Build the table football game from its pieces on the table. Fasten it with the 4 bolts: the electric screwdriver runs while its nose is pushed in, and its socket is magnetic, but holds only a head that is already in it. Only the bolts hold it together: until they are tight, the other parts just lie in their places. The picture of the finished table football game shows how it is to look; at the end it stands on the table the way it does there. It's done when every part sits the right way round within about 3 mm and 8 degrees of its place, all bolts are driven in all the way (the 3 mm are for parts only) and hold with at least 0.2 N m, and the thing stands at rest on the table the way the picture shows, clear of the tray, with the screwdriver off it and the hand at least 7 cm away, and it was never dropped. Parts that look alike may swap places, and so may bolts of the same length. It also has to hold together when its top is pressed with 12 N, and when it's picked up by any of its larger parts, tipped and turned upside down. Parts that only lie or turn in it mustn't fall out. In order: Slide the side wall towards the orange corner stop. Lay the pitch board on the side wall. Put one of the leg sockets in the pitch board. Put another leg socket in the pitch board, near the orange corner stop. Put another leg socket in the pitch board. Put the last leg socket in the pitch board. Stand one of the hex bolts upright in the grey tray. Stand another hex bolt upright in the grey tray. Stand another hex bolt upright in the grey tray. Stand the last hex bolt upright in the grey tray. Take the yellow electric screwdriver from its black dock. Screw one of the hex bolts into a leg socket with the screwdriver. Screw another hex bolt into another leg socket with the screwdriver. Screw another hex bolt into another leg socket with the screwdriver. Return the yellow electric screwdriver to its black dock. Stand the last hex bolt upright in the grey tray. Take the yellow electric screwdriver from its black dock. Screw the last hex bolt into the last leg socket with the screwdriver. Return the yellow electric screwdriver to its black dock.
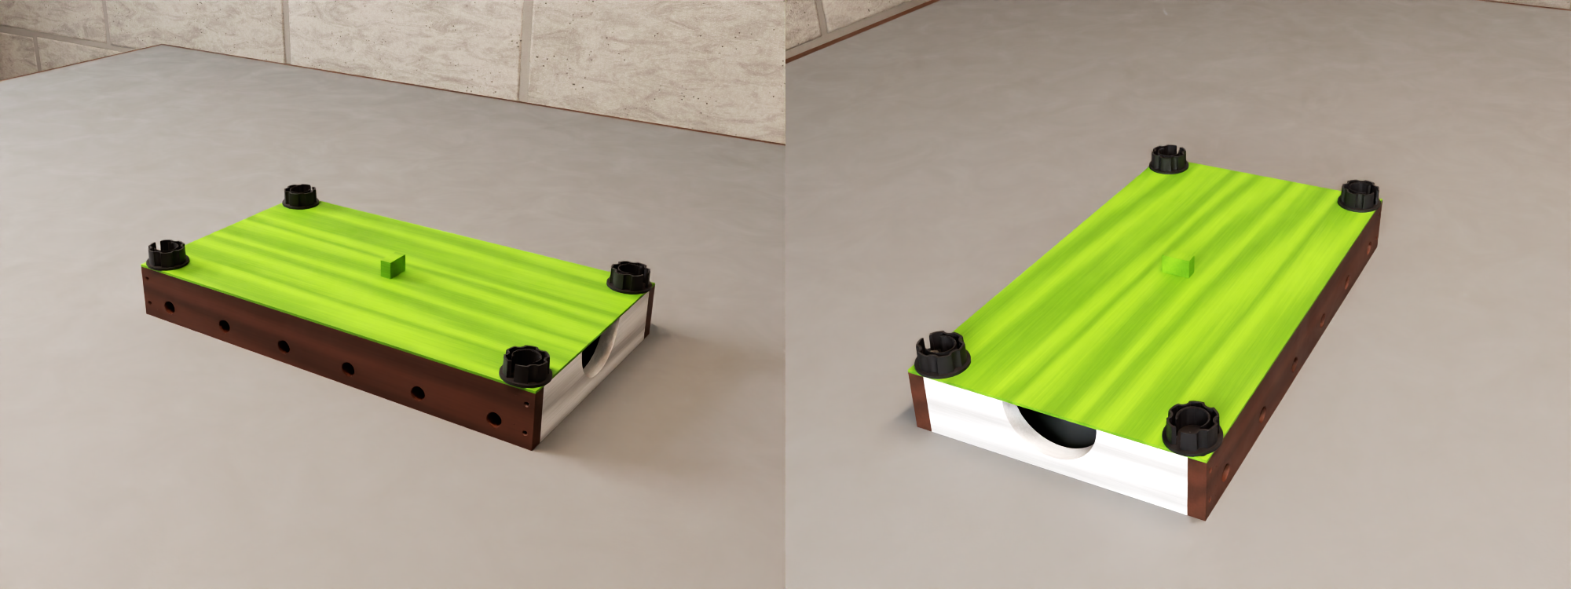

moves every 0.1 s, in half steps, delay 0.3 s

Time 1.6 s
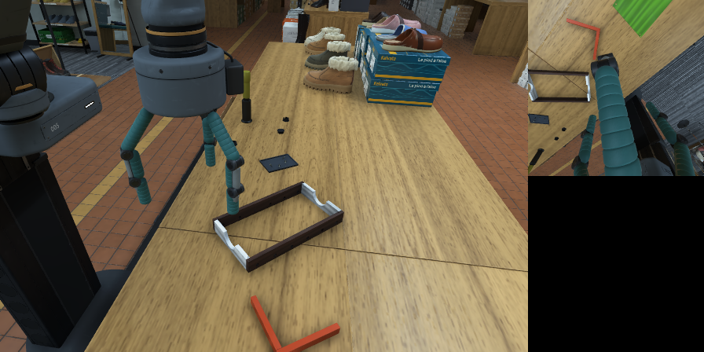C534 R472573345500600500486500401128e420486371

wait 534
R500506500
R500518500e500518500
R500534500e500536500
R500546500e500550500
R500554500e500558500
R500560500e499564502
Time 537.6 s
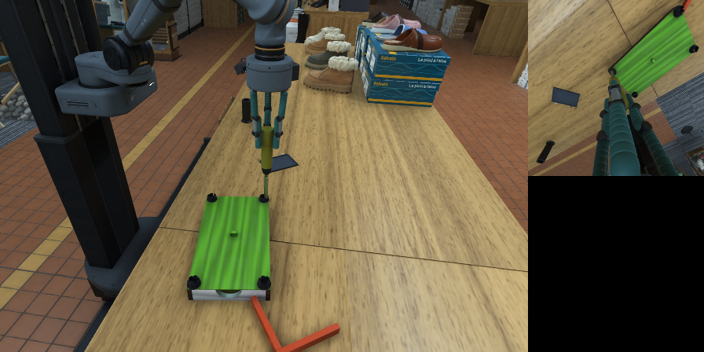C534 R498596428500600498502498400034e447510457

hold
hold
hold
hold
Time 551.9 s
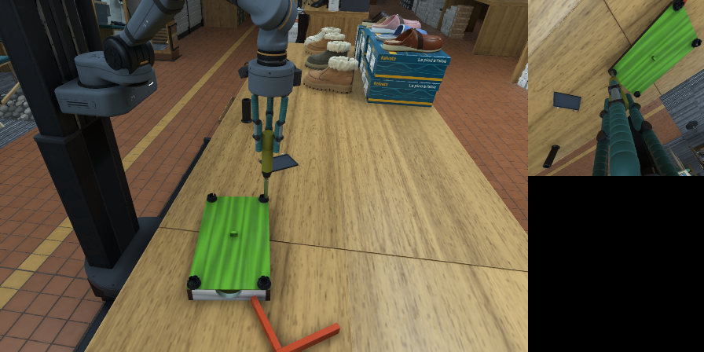C534 R498599429498600498495498400034e449511457

hold
hold
hold
hold
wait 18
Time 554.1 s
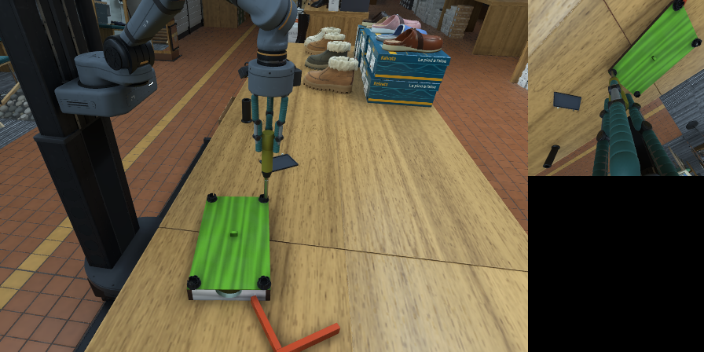C534 R498599429498600498495498400034e449511457

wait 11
R501504498
R499500497503500499500
R495496494503500497500
R485498495503500490500
R476500497500500485500
R467500498500500479500
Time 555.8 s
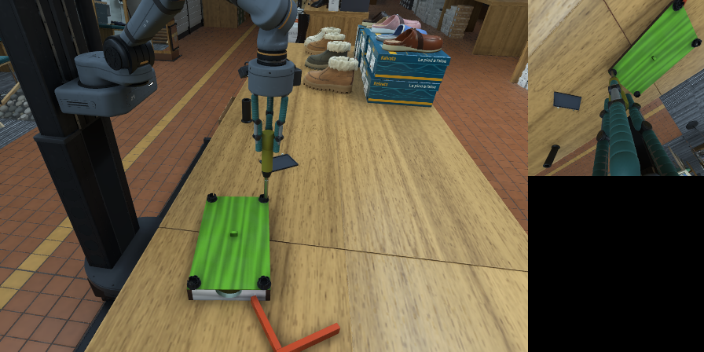C534 R498598428499600498495498400034e449511457

R463502497501500477500
R459506498501500477500
R459508498500500479500
R467506498500500485500
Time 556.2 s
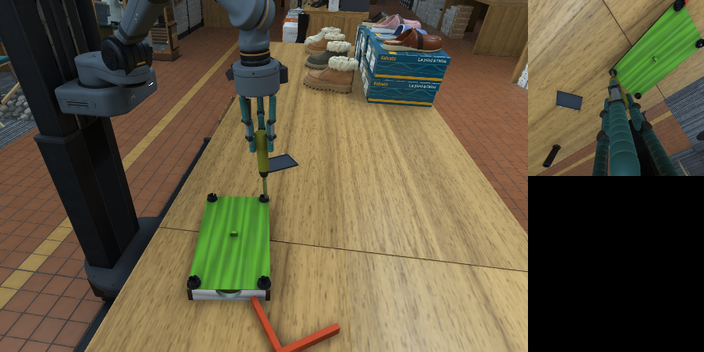C534 R493598428511599499495500400034e439503457

R475504499500500494500
R482504498498500493500e484492505
R479504500499500491500
R482502498498500493500
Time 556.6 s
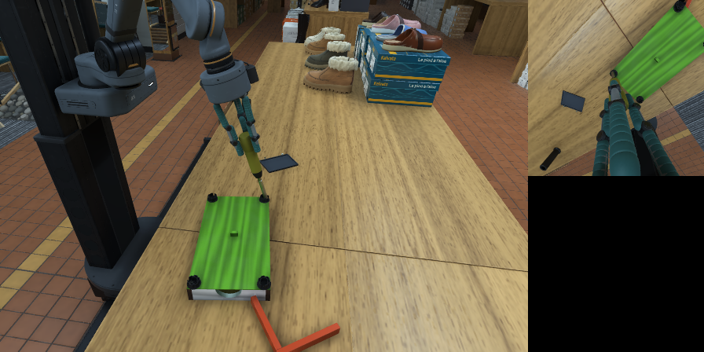C534 R485600427530595500495502400034e425496457

R485504500498500493500
R487504500500500494500
R488504498500500494500
R488504498500500494500
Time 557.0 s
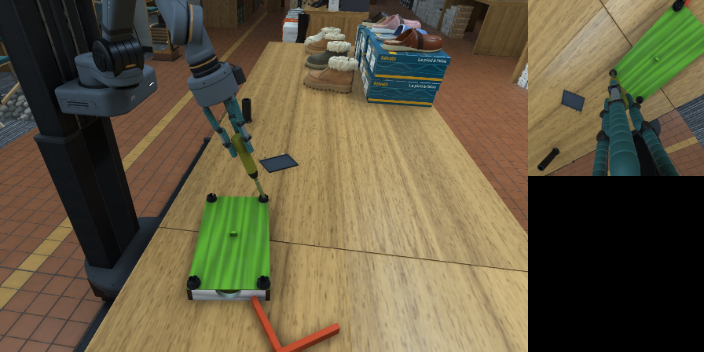C534 R482600427536593500495502400034e420494457

R486502498500500494500
hold
R494496498
R496492499
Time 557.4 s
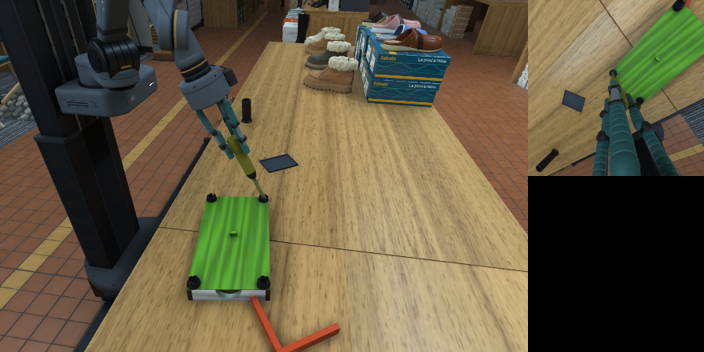C534 R479601427542591500495502400034e416493455

R494488500
R496478501
R499472502499500504500
R508472502500500508500
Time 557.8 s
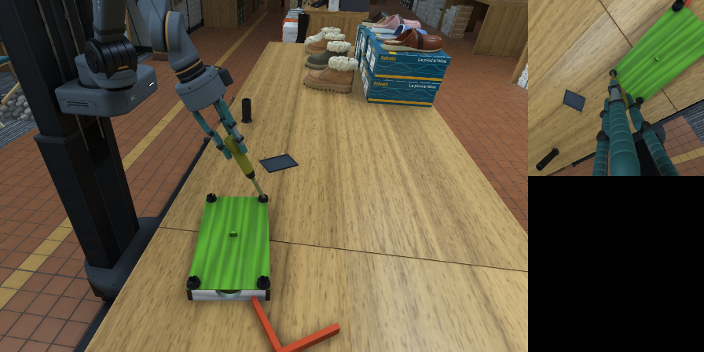C534 R478601427543590500496502400034e414493455

R514476502499500510500
R516480501499500510500
R518478502500500513500
R525472501501500517500
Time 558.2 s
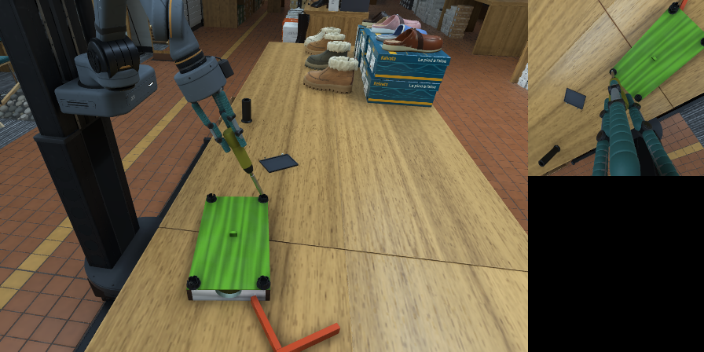C534 R478596427540592500496502400034e414492458

R530470499498502520500
R525478500497502516500
R516486501498500508500
hold
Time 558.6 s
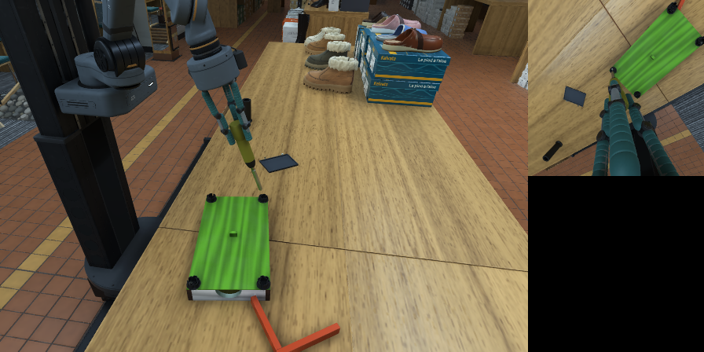C534 R482591428530596501496502400034e419493460

hold
hold
hold
hold
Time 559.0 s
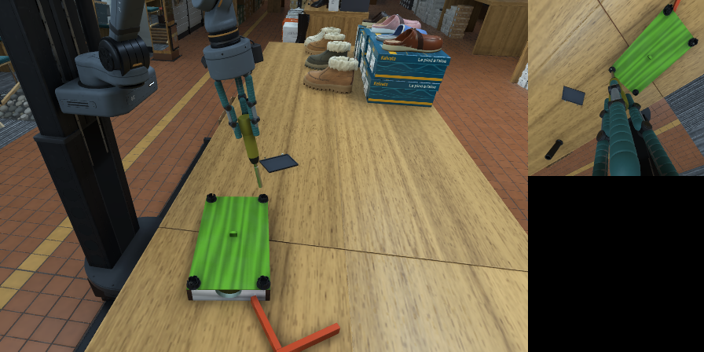C534 R485588428521598499495500400034e425495461

hold
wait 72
R501498504
R503498516499498502500
R508500534499494502500
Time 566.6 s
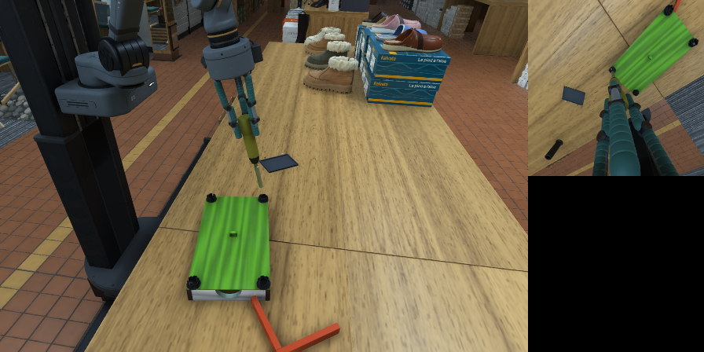C534 R485588428522598499495500400034e425495461

R512504560499488504500
R516508583498484508500
R520506596497480510500
R522506603499480510500
